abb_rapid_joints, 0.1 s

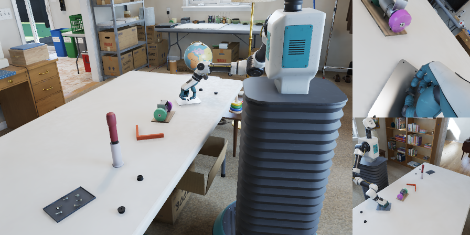R joints 8 43 81 62 -57 -33, 463 -467 10, 1 0 -100, 93 36 1, 10, tips 18 30 106, 18 65 108, 7 43 75, -10 40 66, -21 39 60. Torso joints 357. Base. Camera 247 1183 682, 16 -89 -43, -99 -16 -4
MoveAbsJ [8.3,42.6,81.0,61.8,-57.1,-33.4], vmax, fine, tool0;
g_MoveTo 9.6;
Set_thumb [17.9,29.5,106.0];
Set_index [17.8,64.8,107.6];
Set_middle [6.5,43.5,74.5];
Set_ring [-9.6,40.2,65.6];
Set_little [-21.4,38.9,59.6];
Set_torso [356.6];
Set_base [0.0,0.0,0.0];

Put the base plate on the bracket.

MoveAbsJ [8.5,42.3,80.5,61.7,-56.9,-33.9], vmax, fine, tool0;
g_MoveTo 10.0;
Set_thumb [17.9,29.3,106.1];
Set_middle [6.5,43.9,74.1];
Set_ring [-9.6,40.2,64.8];
Set_little [-21.3,38.9,59.7];
